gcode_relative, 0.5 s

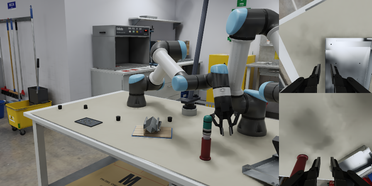R 395 402 103, 22 28 -93, -50 85 14, 27. L 507 680 81, 5 13 -99, -34 -93 -14, 26. Camera 1437 778 503, -74 -63 -22, -65 76 0

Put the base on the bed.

T2 G91 G1 X0.2 Y2.8 Z-24.5
